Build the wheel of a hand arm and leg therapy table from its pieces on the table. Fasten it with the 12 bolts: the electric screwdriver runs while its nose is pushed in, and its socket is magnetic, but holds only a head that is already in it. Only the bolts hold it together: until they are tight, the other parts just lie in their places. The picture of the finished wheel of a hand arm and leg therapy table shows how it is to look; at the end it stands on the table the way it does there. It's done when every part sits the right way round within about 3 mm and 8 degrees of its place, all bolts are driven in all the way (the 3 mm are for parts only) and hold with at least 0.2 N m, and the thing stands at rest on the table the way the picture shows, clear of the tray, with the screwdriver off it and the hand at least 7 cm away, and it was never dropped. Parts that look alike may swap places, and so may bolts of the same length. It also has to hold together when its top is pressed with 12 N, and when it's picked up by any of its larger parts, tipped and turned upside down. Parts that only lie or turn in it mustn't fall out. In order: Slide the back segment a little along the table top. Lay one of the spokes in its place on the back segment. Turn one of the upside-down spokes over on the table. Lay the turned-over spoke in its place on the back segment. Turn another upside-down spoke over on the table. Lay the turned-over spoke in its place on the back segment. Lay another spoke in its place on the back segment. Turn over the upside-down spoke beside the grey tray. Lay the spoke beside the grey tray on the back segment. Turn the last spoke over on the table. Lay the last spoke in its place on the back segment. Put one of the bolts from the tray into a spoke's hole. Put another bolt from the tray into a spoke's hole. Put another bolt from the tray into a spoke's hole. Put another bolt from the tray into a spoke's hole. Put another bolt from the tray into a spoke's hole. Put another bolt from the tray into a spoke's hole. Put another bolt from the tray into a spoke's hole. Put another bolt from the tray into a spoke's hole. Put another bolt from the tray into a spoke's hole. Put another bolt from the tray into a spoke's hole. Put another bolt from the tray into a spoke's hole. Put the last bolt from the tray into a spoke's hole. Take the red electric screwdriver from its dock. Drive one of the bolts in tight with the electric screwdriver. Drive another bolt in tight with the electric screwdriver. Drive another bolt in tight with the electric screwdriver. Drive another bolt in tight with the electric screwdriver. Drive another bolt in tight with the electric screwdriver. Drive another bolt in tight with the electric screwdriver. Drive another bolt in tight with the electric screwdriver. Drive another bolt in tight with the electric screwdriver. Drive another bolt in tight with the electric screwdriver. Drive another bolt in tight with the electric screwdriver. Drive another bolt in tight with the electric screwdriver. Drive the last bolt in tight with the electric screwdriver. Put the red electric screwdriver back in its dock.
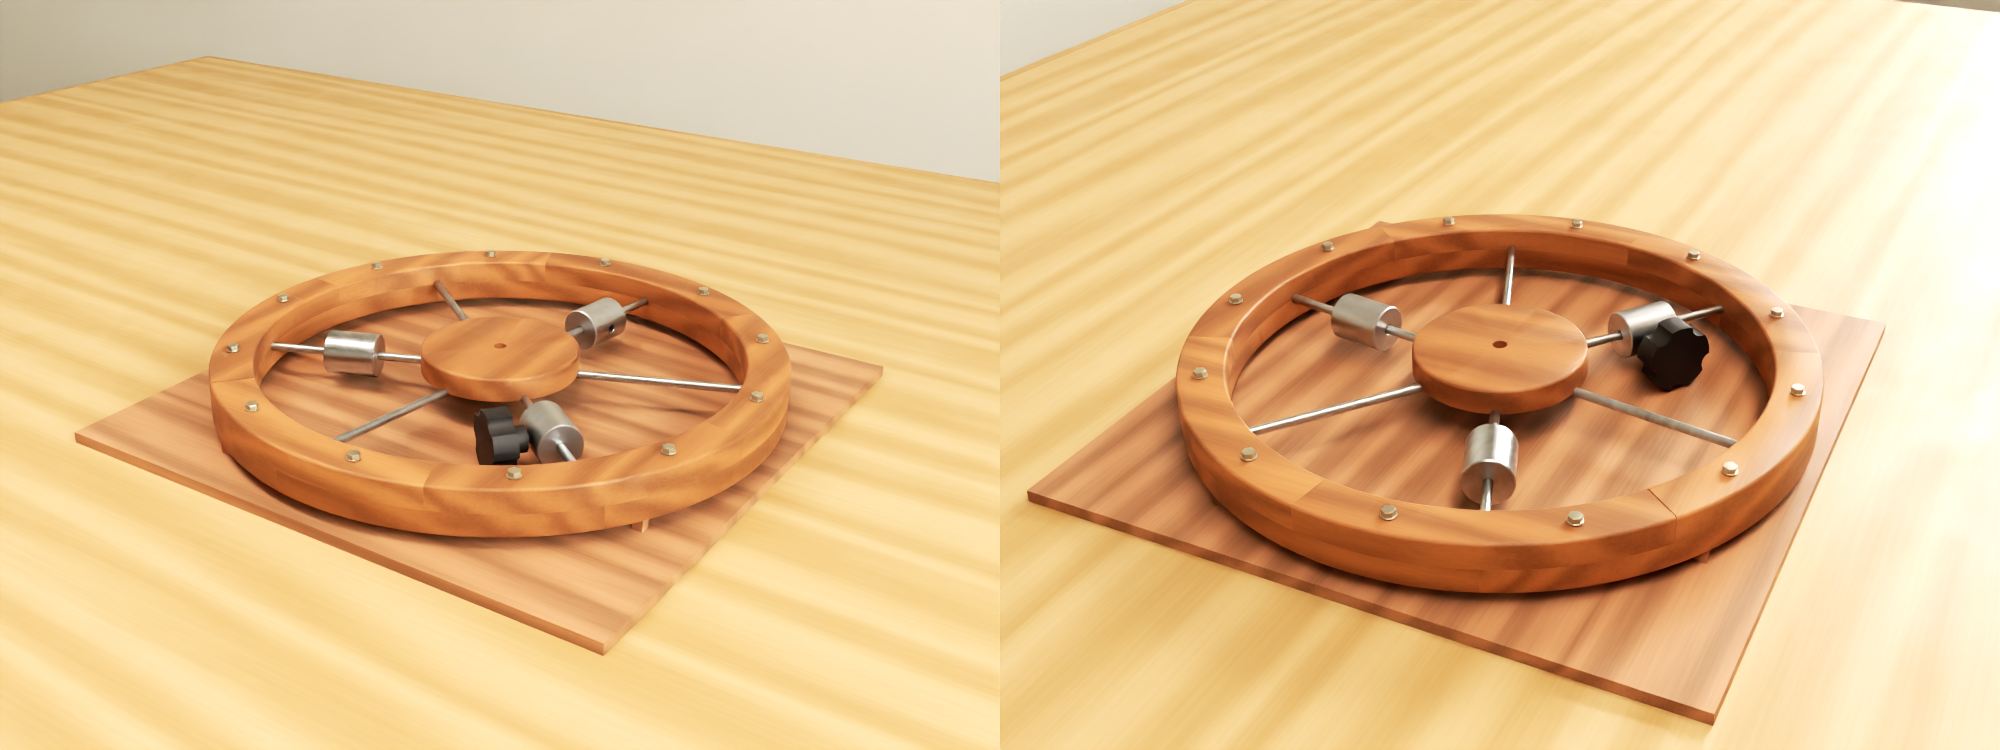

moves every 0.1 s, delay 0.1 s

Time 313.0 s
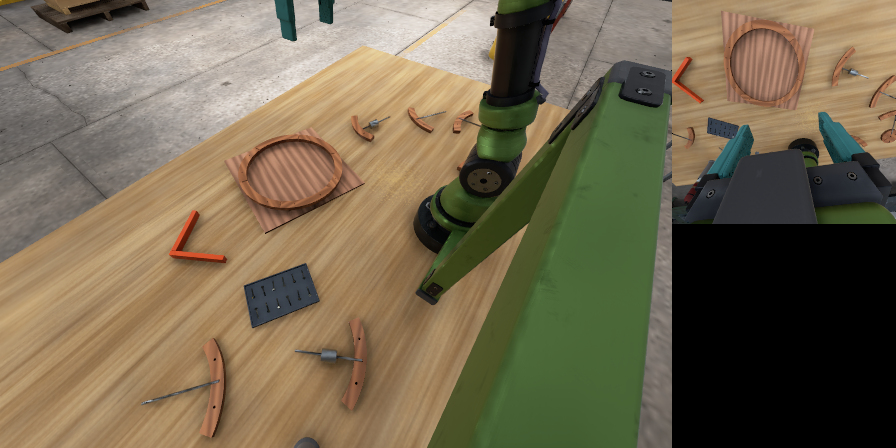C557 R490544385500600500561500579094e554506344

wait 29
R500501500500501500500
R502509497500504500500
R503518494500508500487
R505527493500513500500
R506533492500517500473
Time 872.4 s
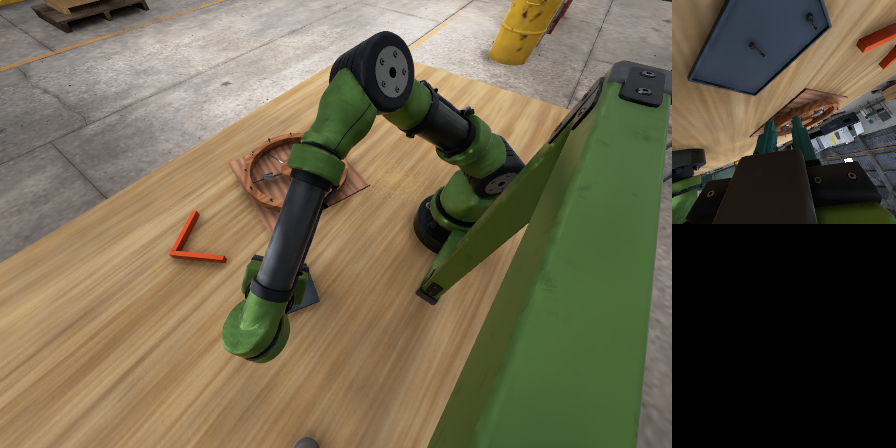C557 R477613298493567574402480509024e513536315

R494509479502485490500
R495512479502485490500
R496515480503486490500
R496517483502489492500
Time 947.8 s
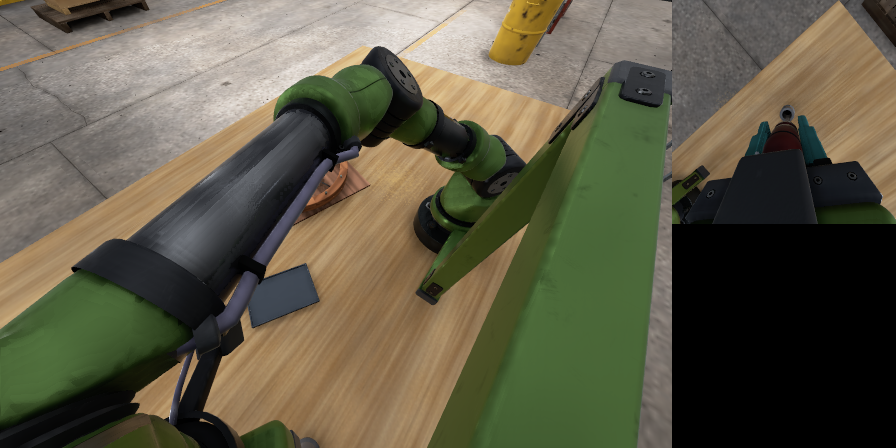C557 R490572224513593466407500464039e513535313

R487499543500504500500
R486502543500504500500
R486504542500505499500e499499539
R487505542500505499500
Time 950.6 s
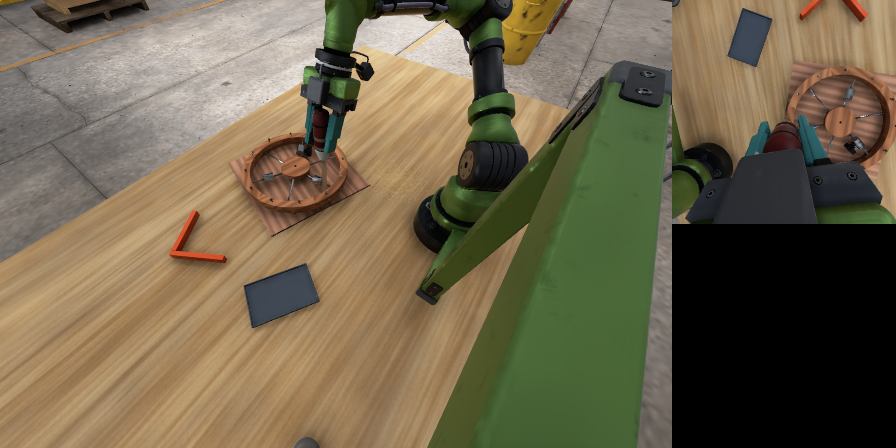C557 R494584349479593471421500561039e576544399

hold
R500500500
hold
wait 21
R501503501
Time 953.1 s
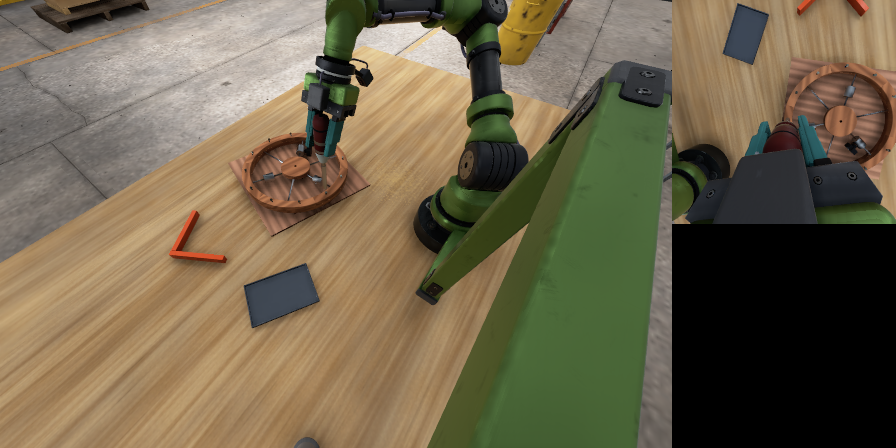C557 R494586349478593471420500561039e576544400

R502509502
R502512501
R501511501
R500509500
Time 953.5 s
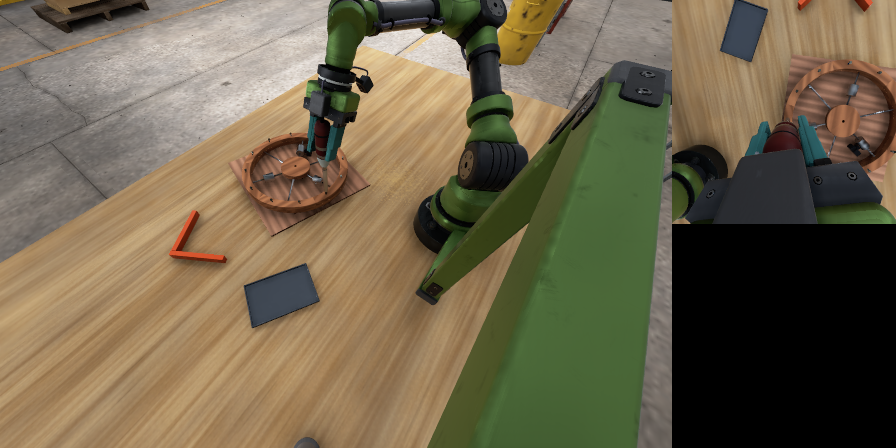C557 R495590350478593471420500561039e576546401

R500508500
R500509500
R500507500
R501508500500500499500
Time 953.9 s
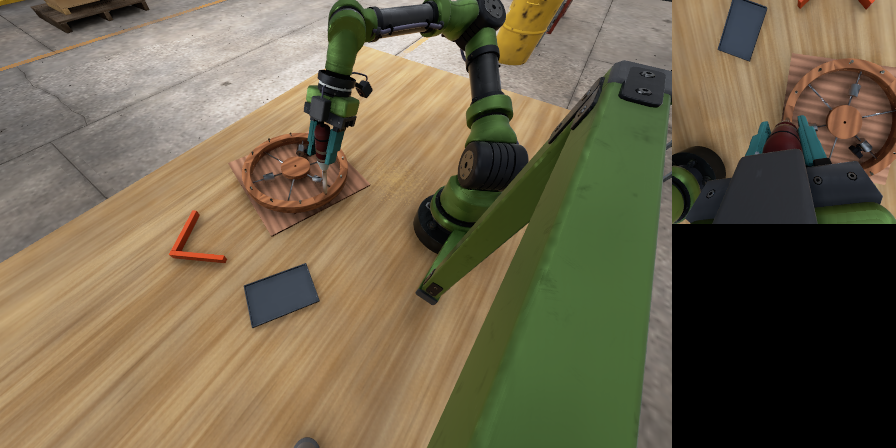C557 R495592350478593471421500561039e576547401

R500505500
hold
R500506499
R500507499
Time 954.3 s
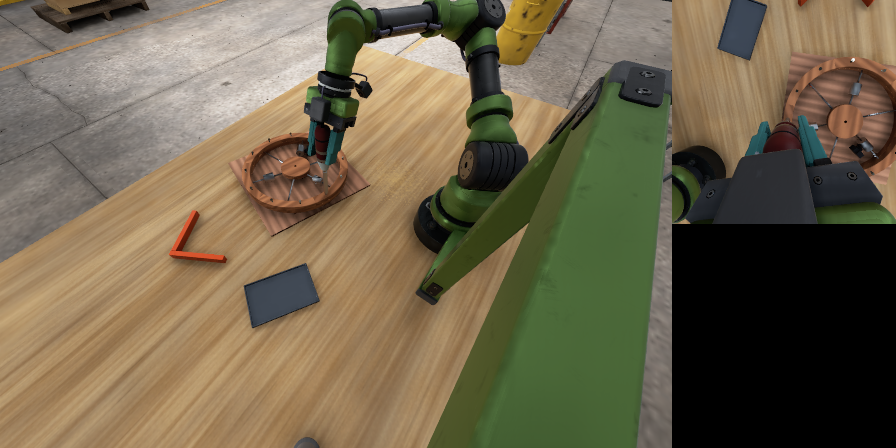C557 R495592350479594471421501561039e576547401

hold
hold
hold
hold
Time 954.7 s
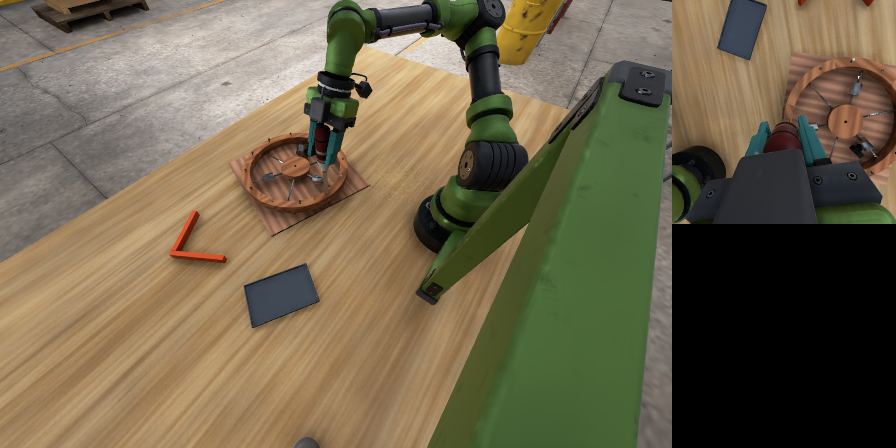C557 R495592350479593471420501561039e576547401

hold
hold
R500507500
hold
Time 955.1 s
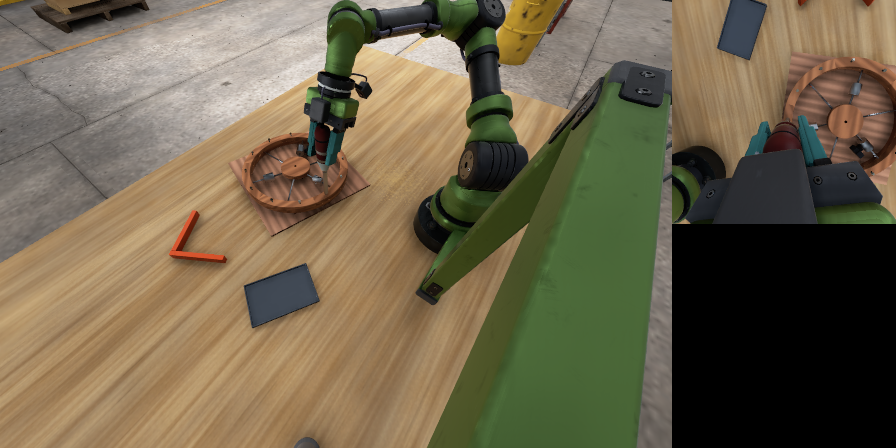C557 R495592350479593471420501561039e576547401

hold
hold
hold
hold
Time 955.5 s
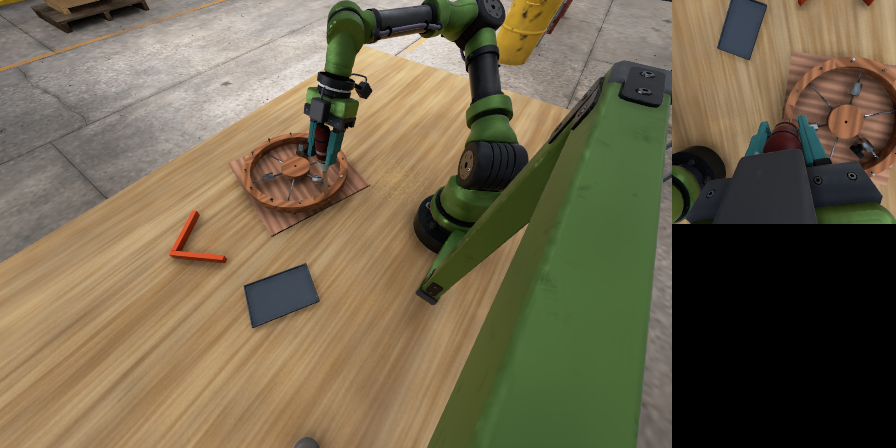C557 R495592350479593471420501561039e576547401

hold
hold
R500507499
hold
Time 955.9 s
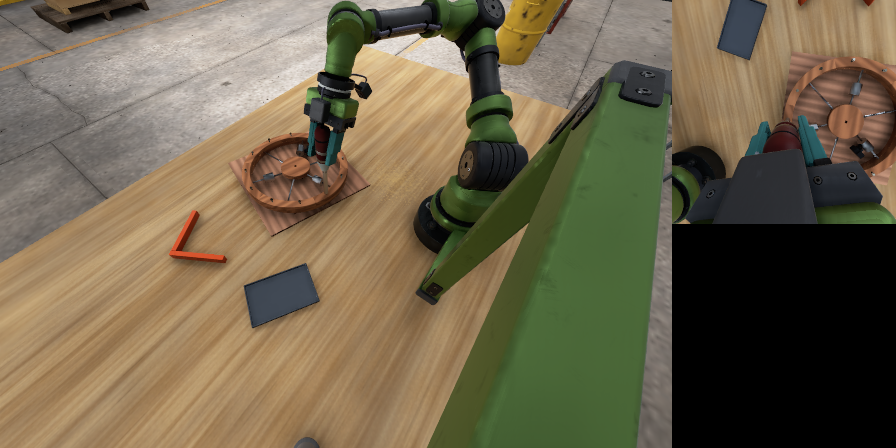C557 R495593350479593471421501561039e576547401

hold
hold
hold
R500507500
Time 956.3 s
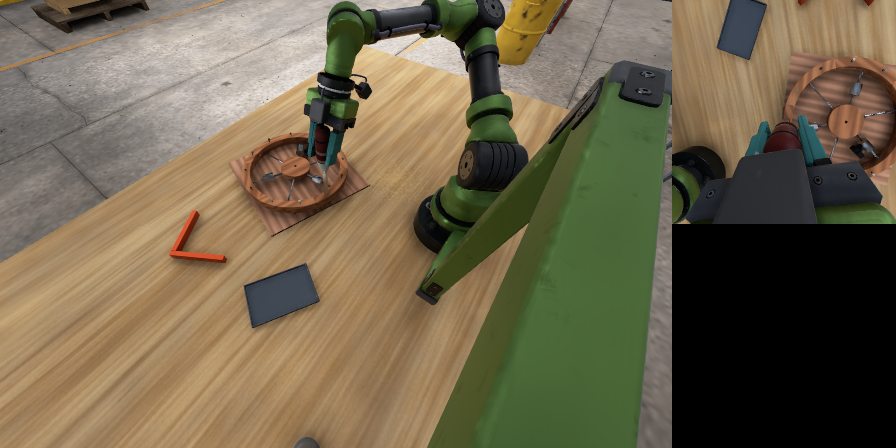C557 R495593350479594471420501561039e576547401

hold
hold
hold
hold
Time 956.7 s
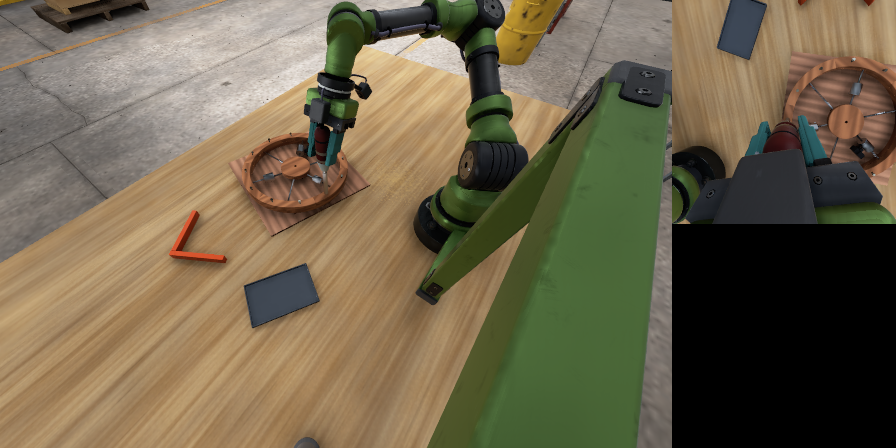C557 R495593350479593471420501561039e576547401

hold
hold
R500507500
hold
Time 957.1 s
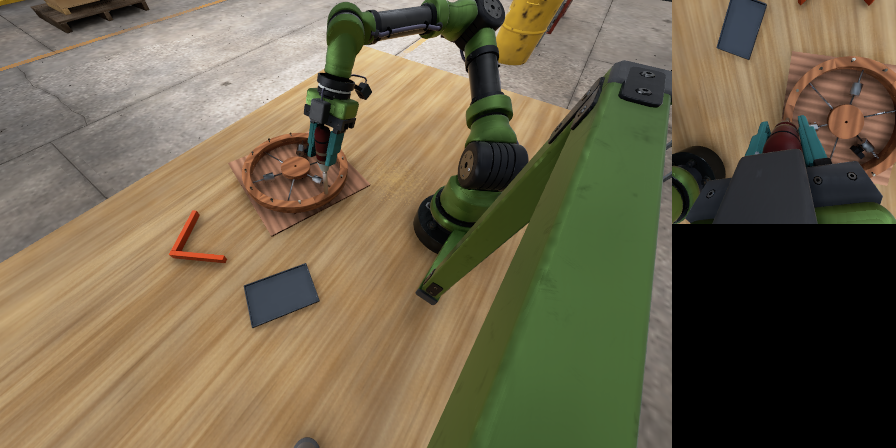C557 R495593350479593471420501561039e576547401

hold
R500507499
hold
hold
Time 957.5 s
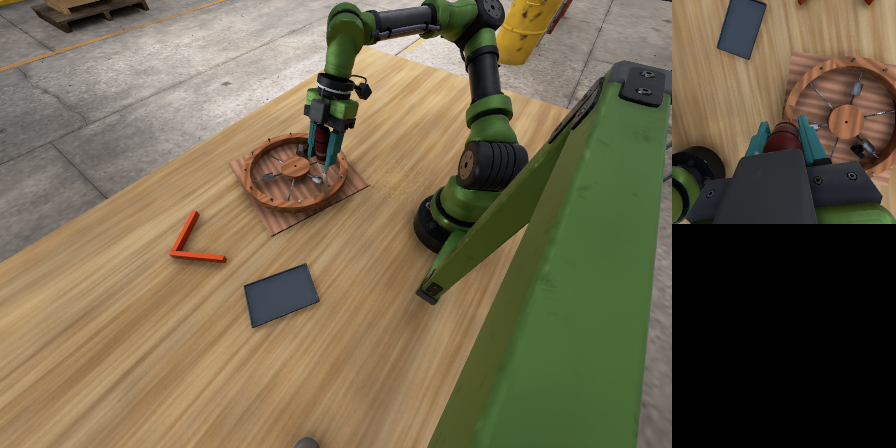C557 R495593350479593471420501561039e576547401

R500507500
hold
hold
hold
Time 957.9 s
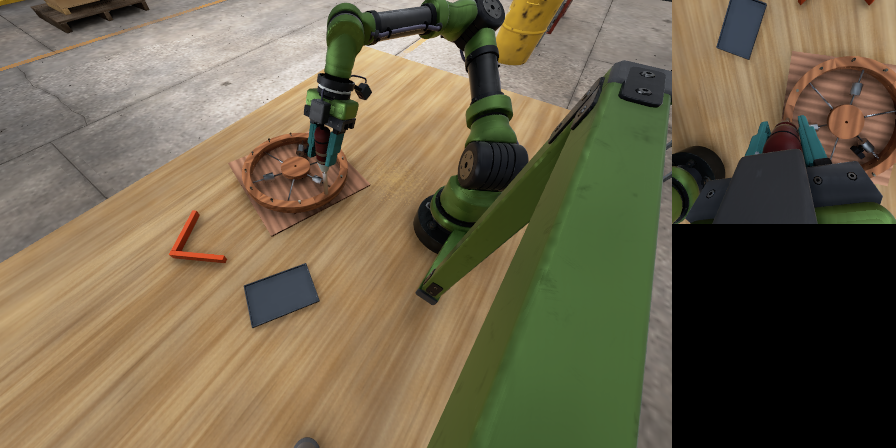C557 R495593350479593471420501561039e576547401

hold
hold
R500507500
hold
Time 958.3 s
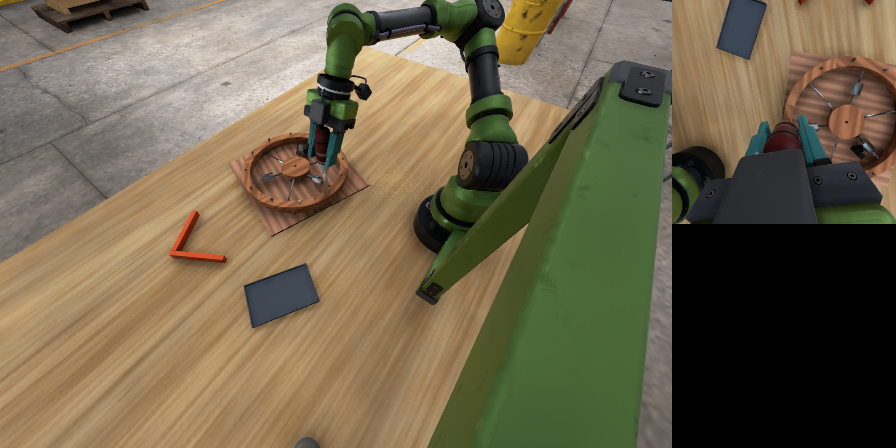C557 R495593350479593471420501561039e576547401

hold
R500507499
hold
hold
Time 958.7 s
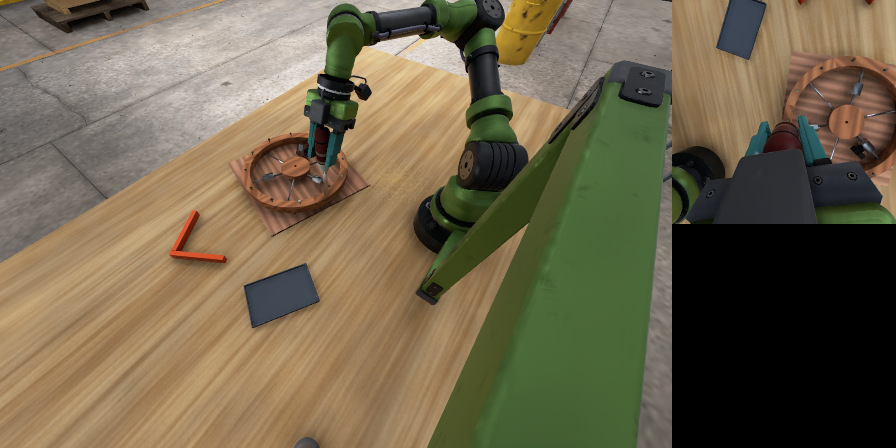C557 R495593350479593471421501561039e576547401

R500507500
hold
hold
hold
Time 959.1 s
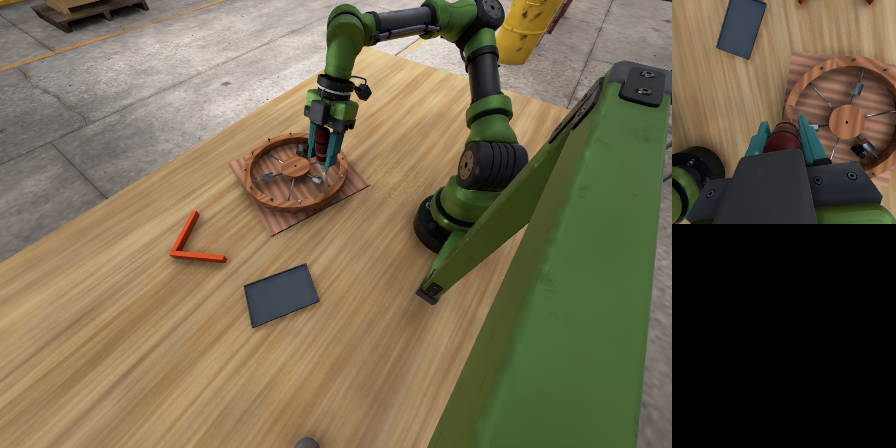C557 R495593350479593471420501561039e576547401

hold
R500507500
hold
hold
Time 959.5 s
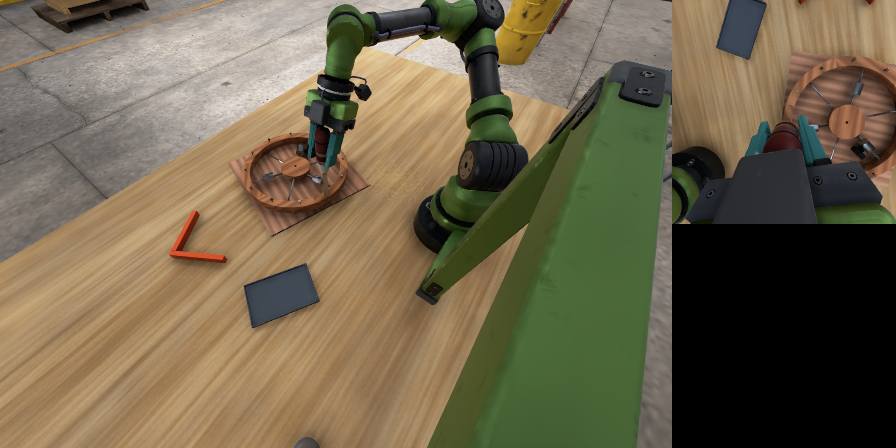C557 R495594350479593471420501561039e576547401

R500507499
hold
hold
R500507500
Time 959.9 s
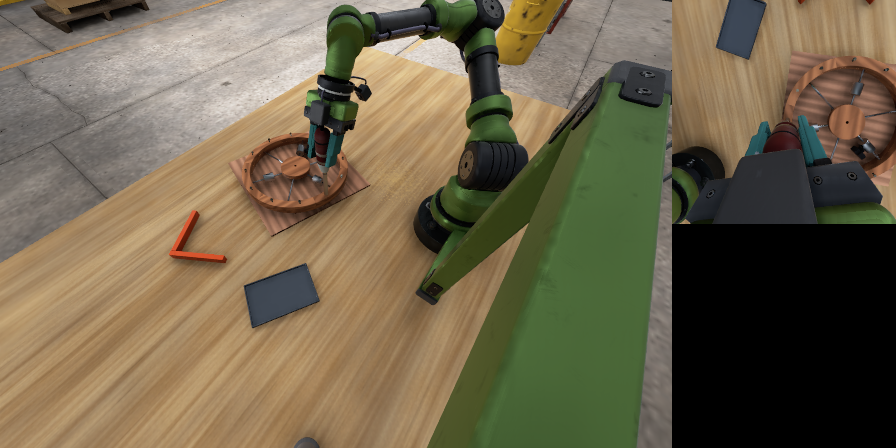C557 R495594350479594471420501560039e576547401

hold
hold
hold
hold
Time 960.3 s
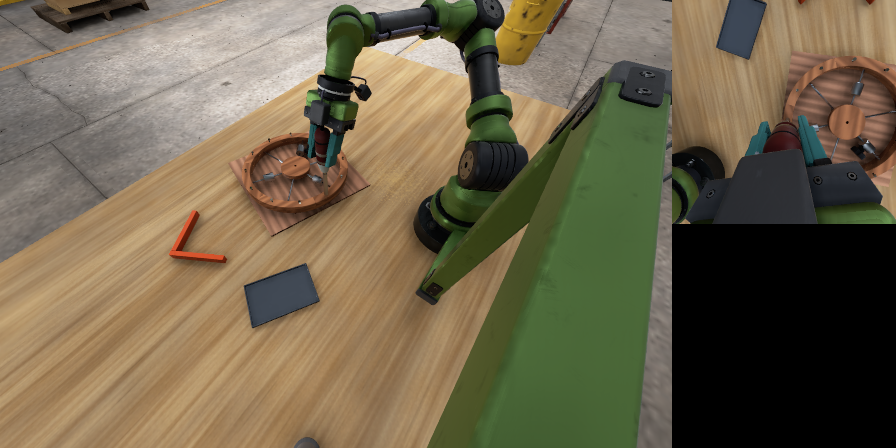C557 R495594350479593471420501561039e576547401

hold
R500508500
hold
R500507500
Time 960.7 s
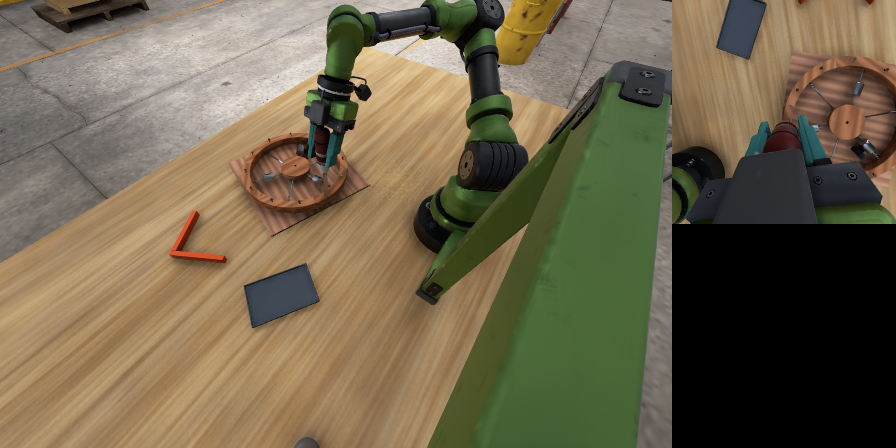C557 R495594350479593471420501561039e576547401

hold
hold
hold
hold
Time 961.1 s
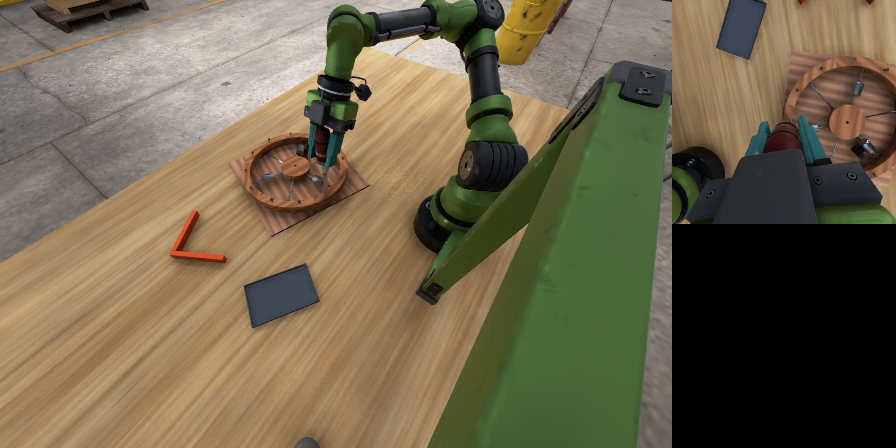C557 R495594350479593471420501561039e576547401

hold
hold
hold
Re515430456
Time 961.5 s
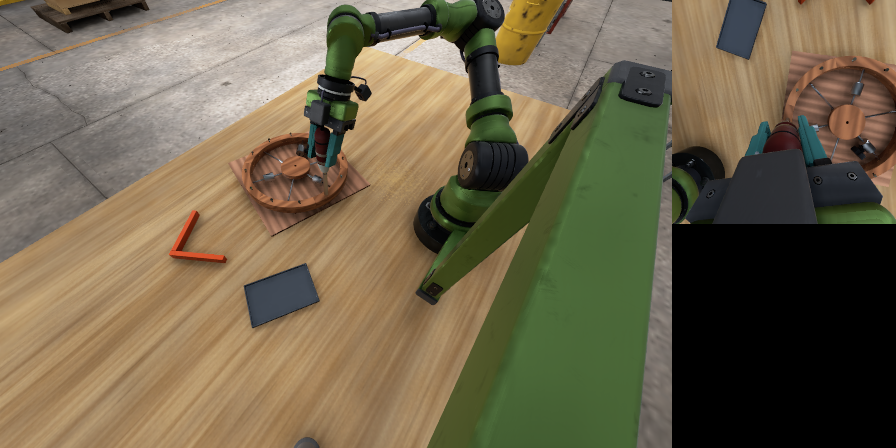C557 R495594350479593471420501560039e576547401

hold
R500507501
hold
hold
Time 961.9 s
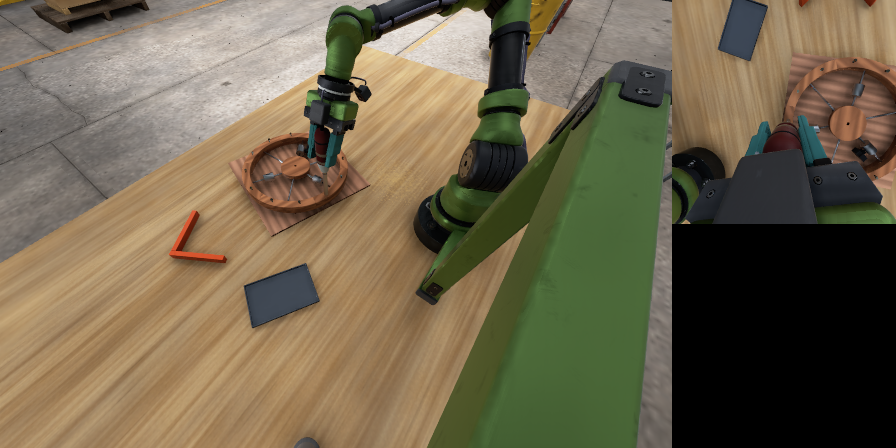C557 R495594349479593470420501561039e580530390

hold
hold
hold
hold
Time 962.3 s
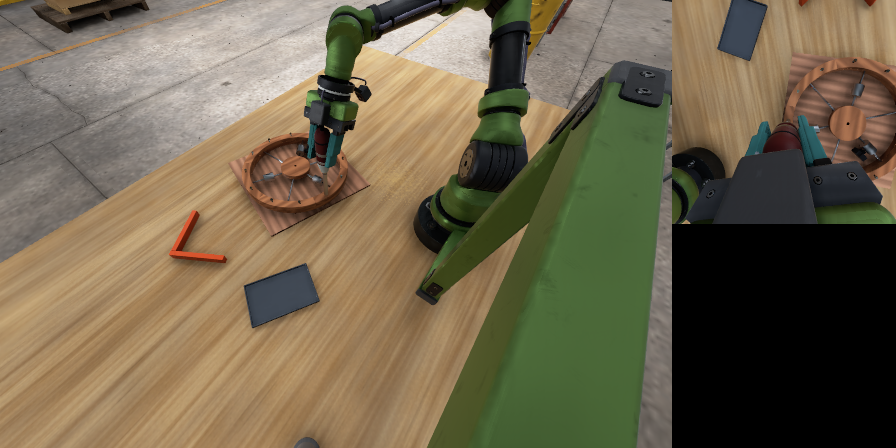C557 R494594349479593470420501561039e580530390

hold
hold
hold
hold
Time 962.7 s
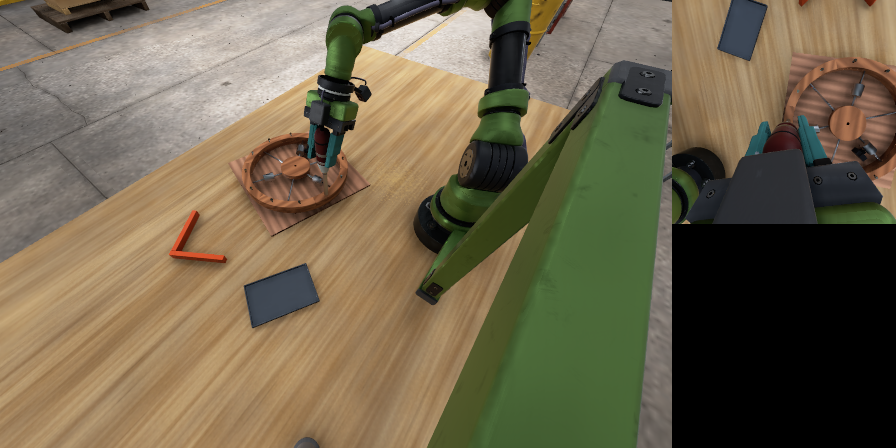C557 R494594349479593470420501561039e580530390

hold
hold
hold
hold
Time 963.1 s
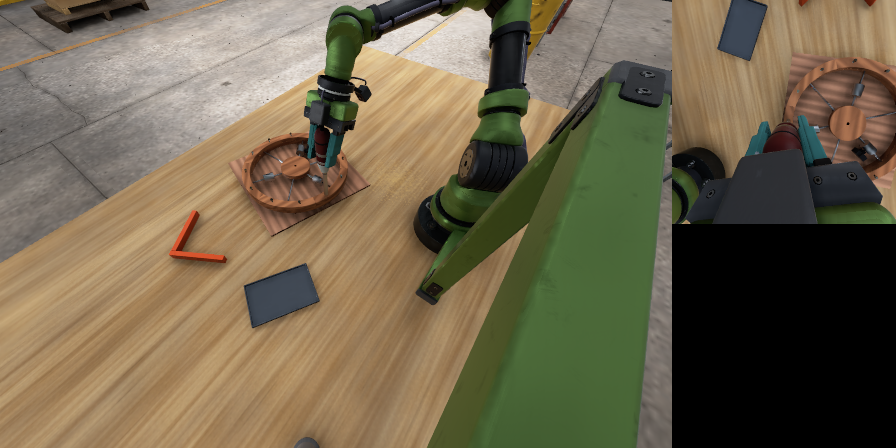C557 R494594349479593470420501561039e580530390

hold
hold
hold
hold
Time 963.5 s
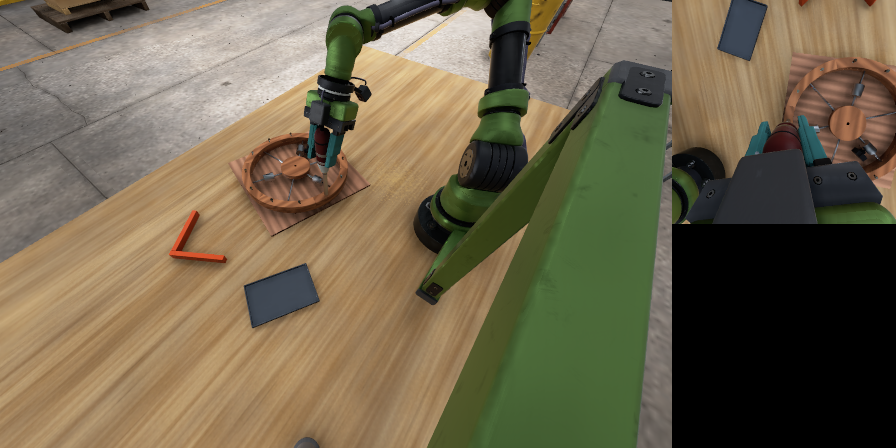C557 R494594349479593470420501561039e580530390

hold
hold
hold
hold
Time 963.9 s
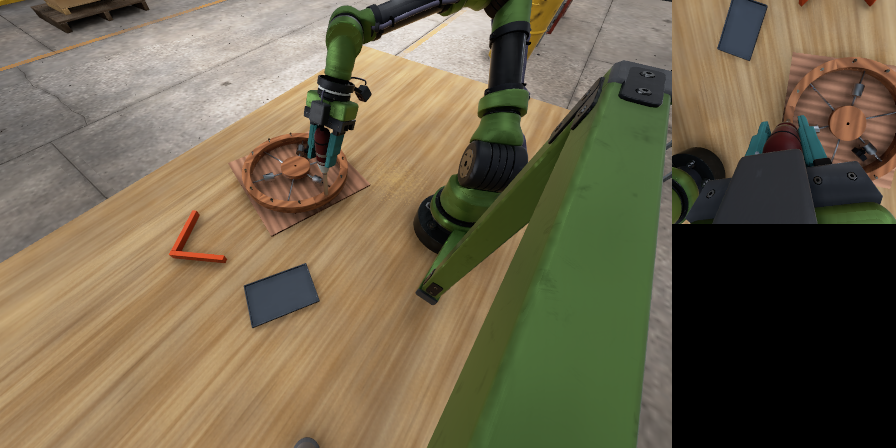C557 R494594349479593470420501561039e580530390

hold
hold
hold
hold
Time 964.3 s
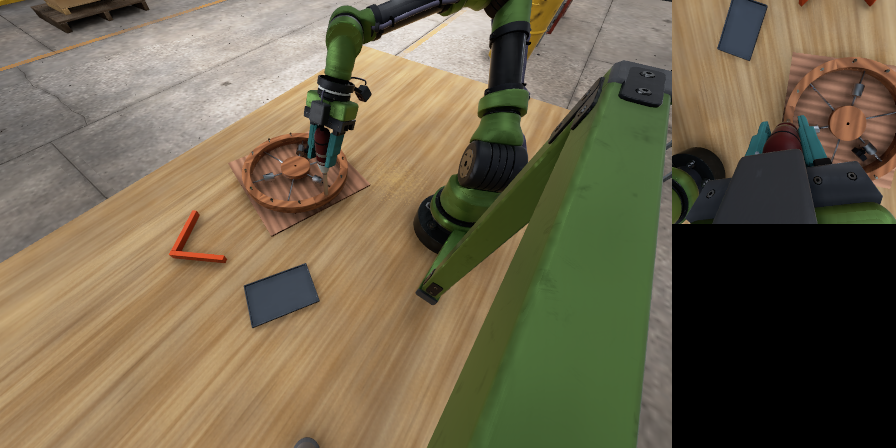C557 R494594349479593470420501561039e580530390

hold
hold
hold
hold
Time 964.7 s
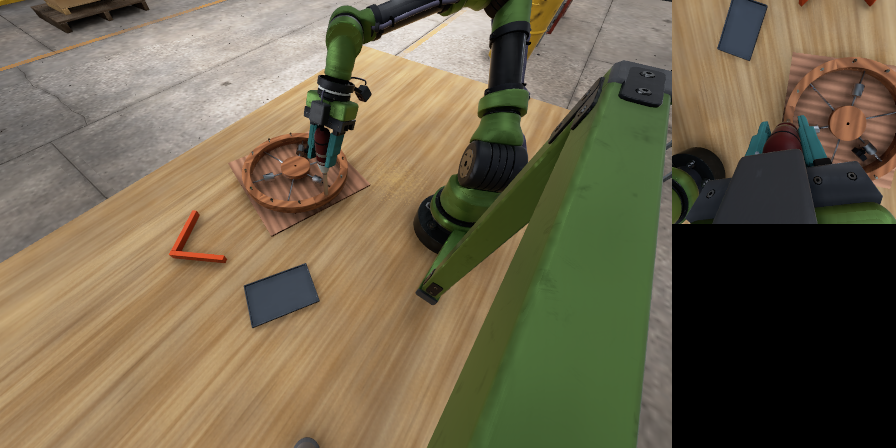C557 R494594349479593470420501561039e580530390

hold
hold
hold
hold
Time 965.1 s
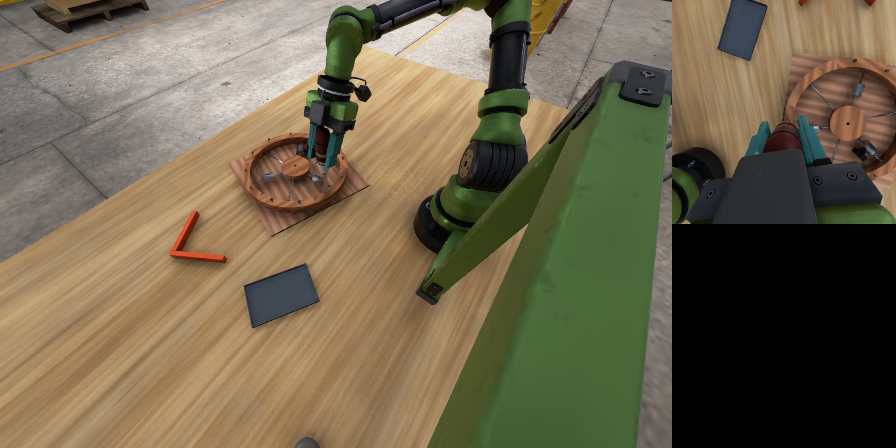C557 R494594349479593470420501561039e580530390

hold
hold
hold
hold
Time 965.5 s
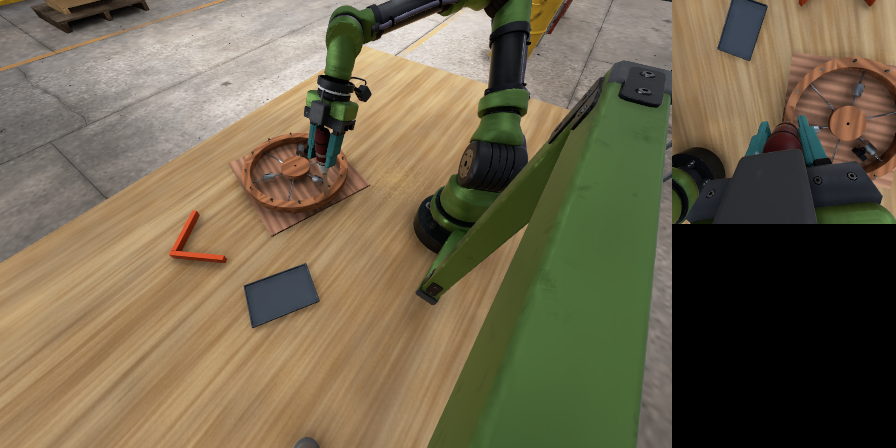C557 R495594349479593470420501561039e580530390

hold
hold
hold
hold
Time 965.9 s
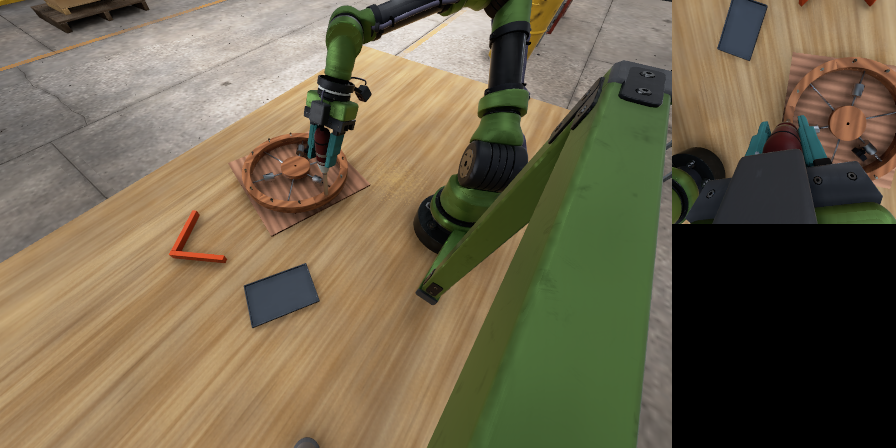C557 R495594349479593470420501561039e580530390

hold
hold
hold
hold
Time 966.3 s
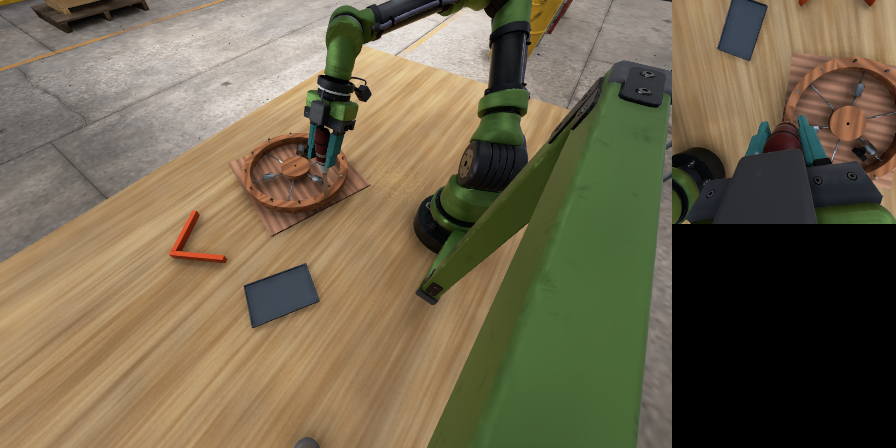C557 R495594349479593470420501561039e580530390

hold
hold
hold
hold
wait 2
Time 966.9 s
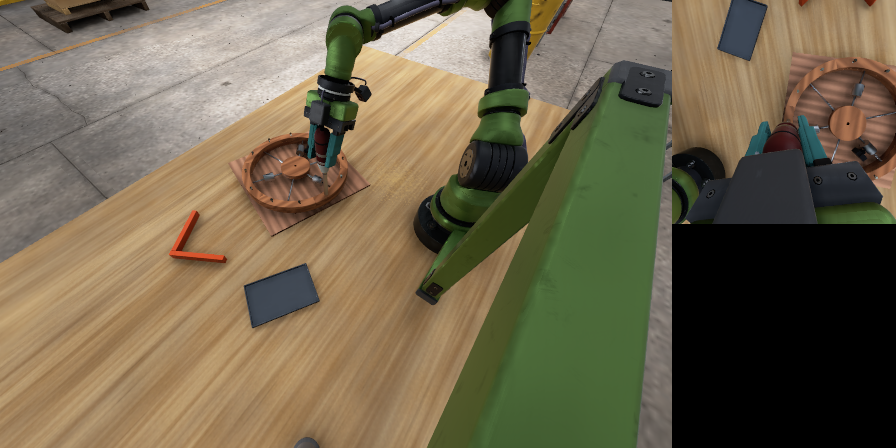C557 R495594349479593470420501561039e580530390

hold
R501507501
R501502501e499503503
R501496501e499506505
R501490501e498508506
R501487502e498509507
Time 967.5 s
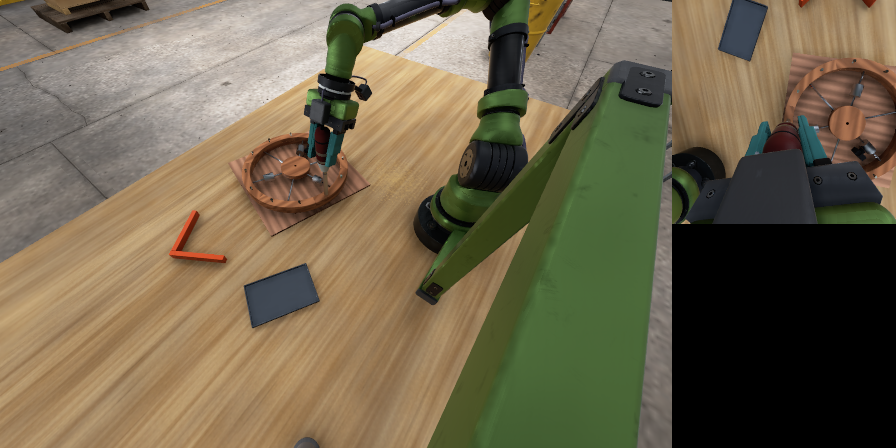C557 R495592349479593470420501561039e580533392

R505486508502494499500e501510507
R511489515501488499500e504516511
R513492518501484499500e505522514
R514495519501483500500e503523514
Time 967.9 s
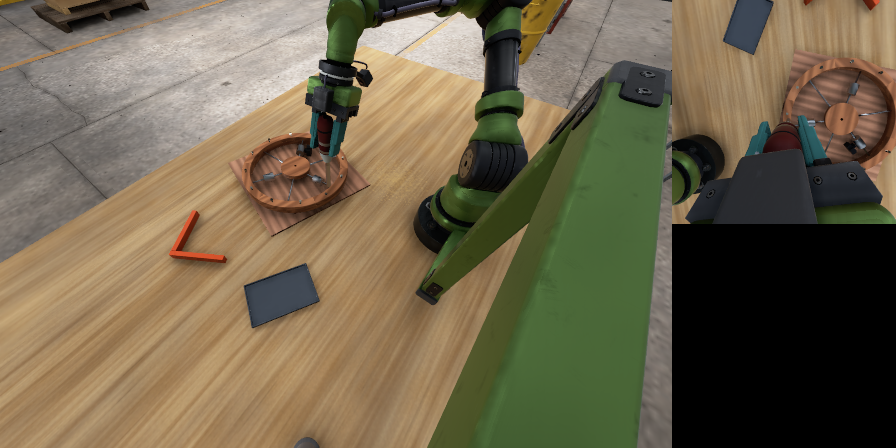C557 R498587354483594470414501551039e581539396

R514496519500482500500e503525513
R515496518499483500500e502526513
R513499515499486500500e502523510
R509501512499490500500e501519508
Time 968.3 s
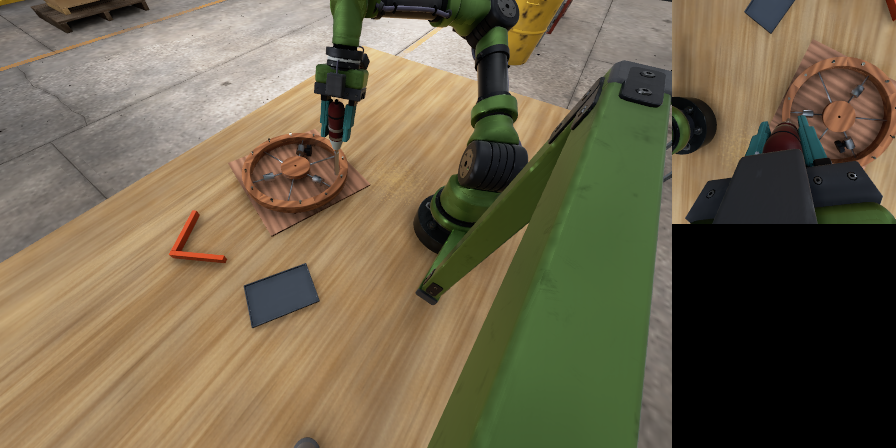C557 R504586362491594466404501528039e583550402

R505501507499495500500
hold
hold
hold
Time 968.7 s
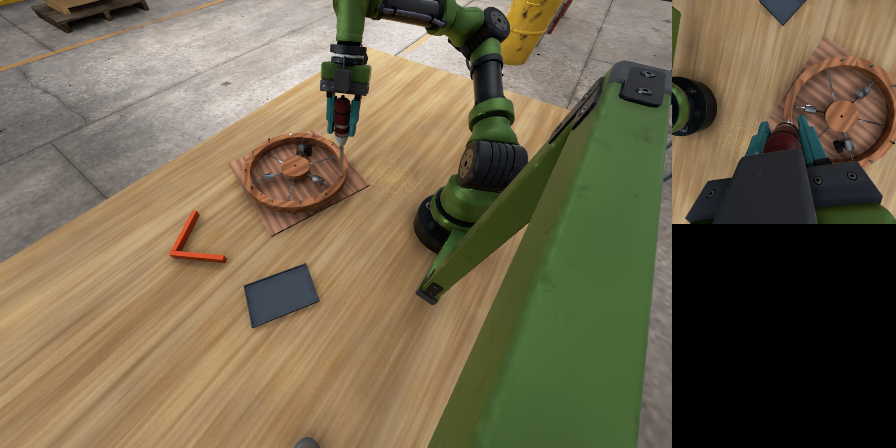C557 R506587364493593465402501522039e583553403

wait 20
R501502500
R501507500500499500500
R501511500499499500500
R501512500
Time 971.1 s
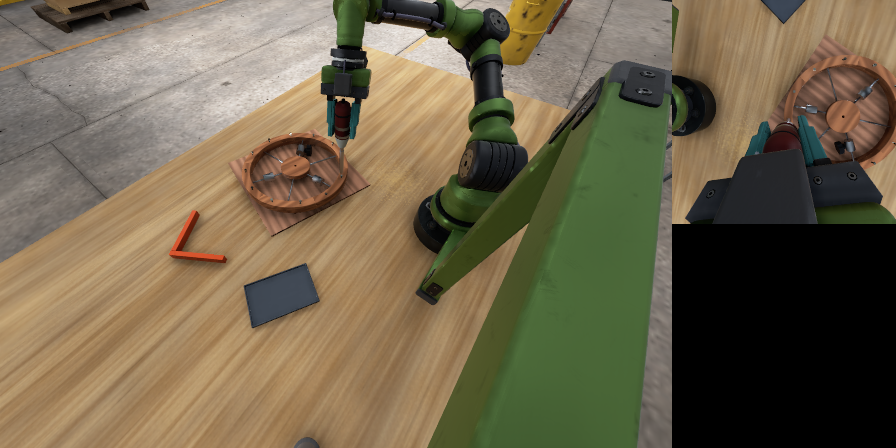C557 R506590364493593464402501521039e583554403

R500510500
R500508500
R500509500
hold
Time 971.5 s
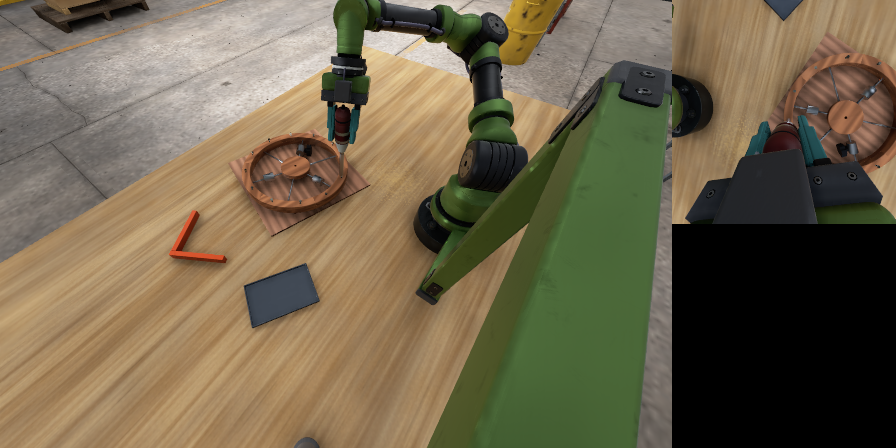C557 R506591365493593465402501521039e584555403

hold
hold
hold
R500507501501500501500
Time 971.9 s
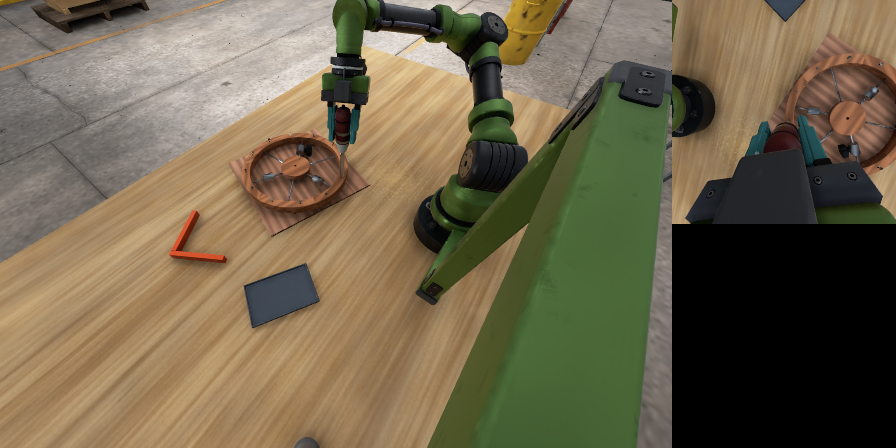C557 R506591364493593464402501521039e584555404

R501507500
hold
R499508499
hold
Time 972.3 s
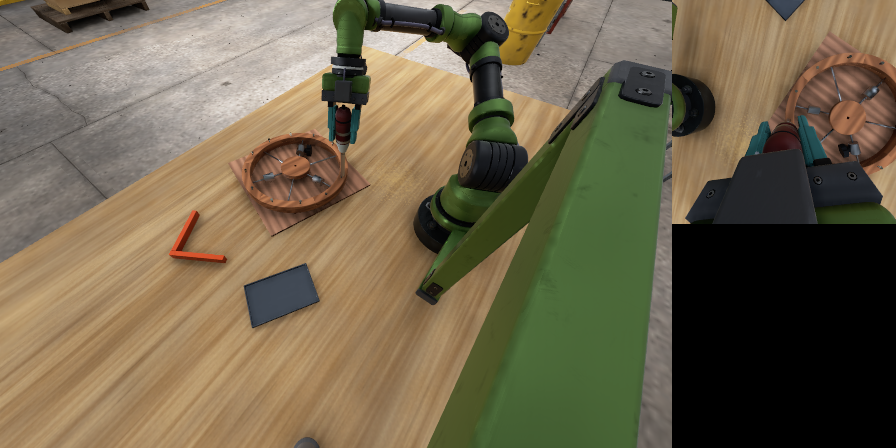C557 R506591364493593463402501520039e584555404

R500507501
R501507500
hold
hold
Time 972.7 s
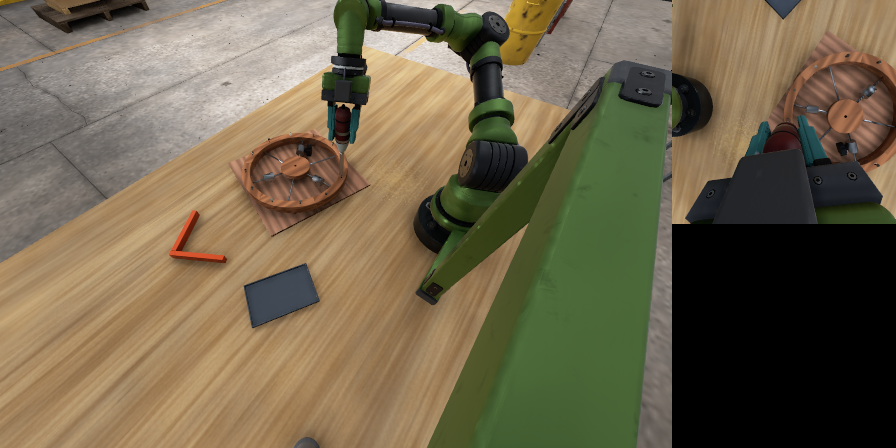C557 R507592365494594465402502521039e584554403

R499508498
hold
R499507501
hold
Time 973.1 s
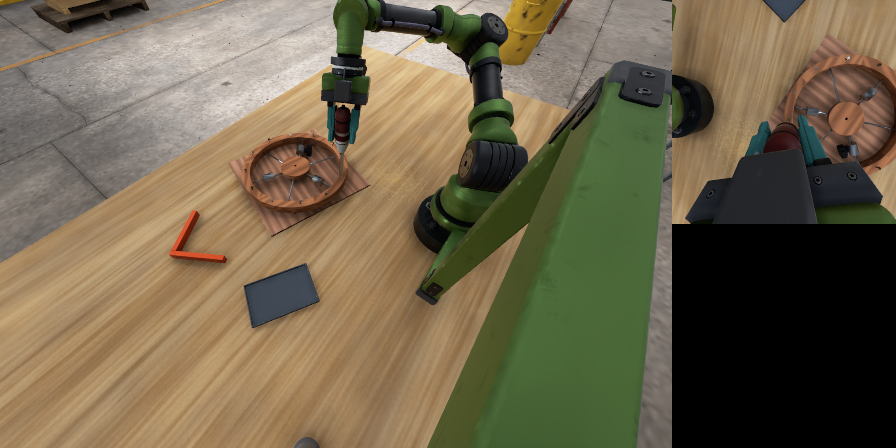C557 R506592365493593464402500521039e584555404

R501507499
hold
hold
R498508500
